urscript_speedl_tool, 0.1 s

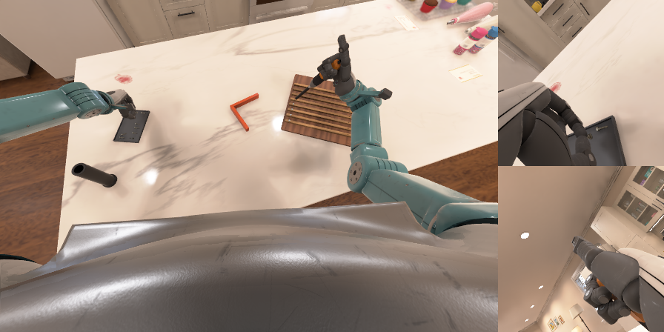R 178 311 394, -88 -23 -41, -27 -46 85, 0, tips 67 94 79, 22 38 63, 5 34 56. L -439 515 426, -2 100 6, 28 7 -96, 0, tips 18 -39 106, 20 -51 108, 6 -44 64. Base. Head -4 68. Camera 549, 0 93 38, 100 0 0

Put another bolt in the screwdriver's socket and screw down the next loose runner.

speedl(in_tool([0.000, 0.000, 0.000, 0.00, 0.00, 0.00]), a=5) # right
rq_move(255) # right
set_thumb([0.000, 0.000, 0.000]) # right
set_index([0.000, 0.000, 0.000]) # right
set_middle([0.000, 0.000, 0.000]) # right
speedl(in_tool([0.000, 0.000, 0.000, 0.00, 0.00, 0.00]), a=5) # left
rq_move(255) # left
set_thumb([0.000, 0.000, 0.000]) # left
set_index([0.000, 0.000, 0.000]) # left
set_middle([0.000, 0.000, 0.000]) # left
set_base([0.000, 0.000, 0.00])
set_head([0.00, 0.00])
